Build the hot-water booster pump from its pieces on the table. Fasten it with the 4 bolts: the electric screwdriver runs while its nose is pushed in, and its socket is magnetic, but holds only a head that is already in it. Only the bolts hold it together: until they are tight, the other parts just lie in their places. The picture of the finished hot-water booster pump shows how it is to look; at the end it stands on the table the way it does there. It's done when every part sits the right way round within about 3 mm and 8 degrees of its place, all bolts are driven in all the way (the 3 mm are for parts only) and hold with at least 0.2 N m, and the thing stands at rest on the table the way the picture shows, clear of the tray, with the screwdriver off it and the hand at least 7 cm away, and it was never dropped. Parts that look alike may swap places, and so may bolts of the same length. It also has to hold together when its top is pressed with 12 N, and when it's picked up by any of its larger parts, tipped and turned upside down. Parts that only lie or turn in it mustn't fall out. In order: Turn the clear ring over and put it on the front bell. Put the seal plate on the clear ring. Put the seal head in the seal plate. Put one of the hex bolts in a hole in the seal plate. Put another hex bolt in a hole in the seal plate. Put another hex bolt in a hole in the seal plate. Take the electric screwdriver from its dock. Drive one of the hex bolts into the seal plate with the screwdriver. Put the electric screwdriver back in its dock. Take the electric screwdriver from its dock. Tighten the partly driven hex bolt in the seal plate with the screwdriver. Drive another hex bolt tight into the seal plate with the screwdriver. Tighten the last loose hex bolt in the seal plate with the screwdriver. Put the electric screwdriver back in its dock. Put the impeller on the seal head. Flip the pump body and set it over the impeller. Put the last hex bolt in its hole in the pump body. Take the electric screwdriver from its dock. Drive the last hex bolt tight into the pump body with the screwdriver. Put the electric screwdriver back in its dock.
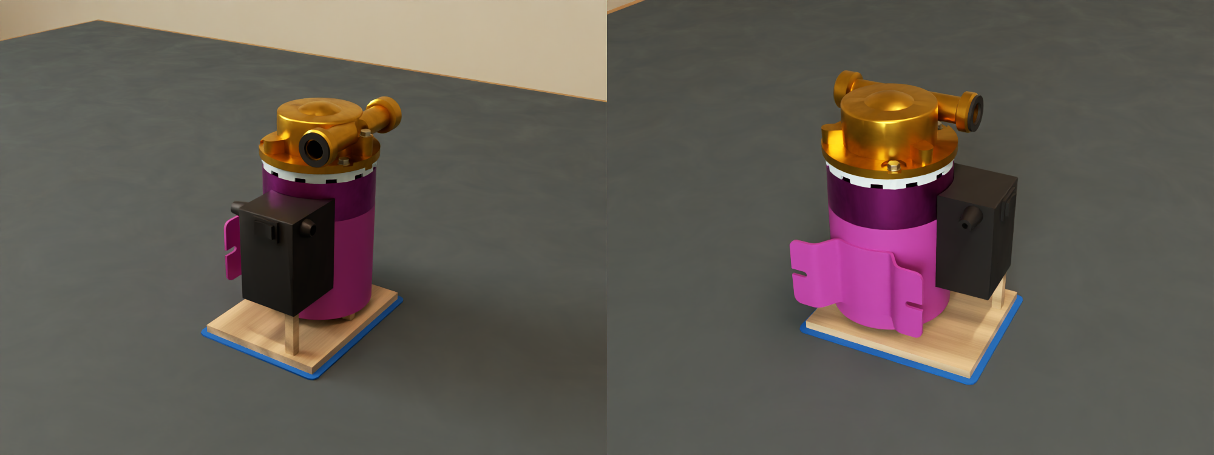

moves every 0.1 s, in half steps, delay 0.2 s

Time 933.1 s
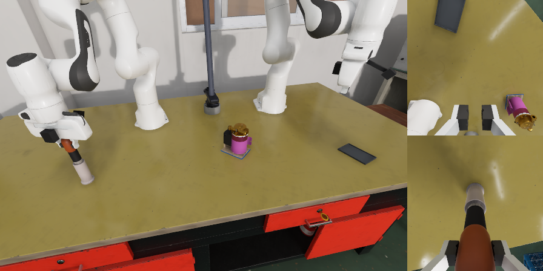C534 R382600386500600501599500484035e394482483 L622572417500600500435500424014e586478523

R502422494
R500420498
R502420498e487506541
R506418494
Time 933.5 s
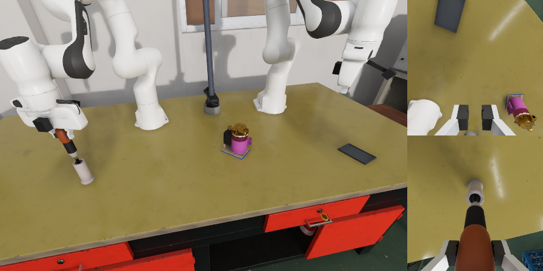C534 R382586385500600501599500484035e390483494 L622572417500600500435500424014e586478523

R531438480
R563472460
R587506448e540482437
R589524450 L500500500
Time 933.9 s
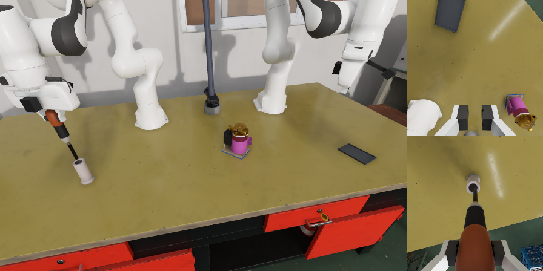C534 R387572382501600500599499483035e390483495 L622572417500600500435500424014e586478523

R589532452
R591534452e580486431
R597532455 L500500500
R602532461
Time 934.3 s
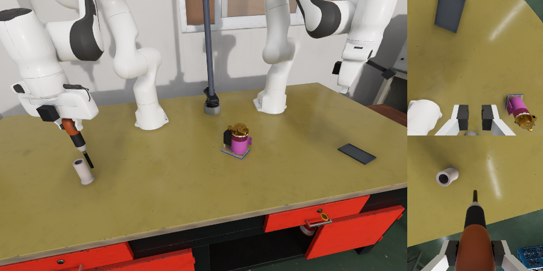C534 R406578372501600501599500483034e404480479 L622572417500600500435500424014e586478523

R602530465
R602526469e636516463
R603518479
R606506491
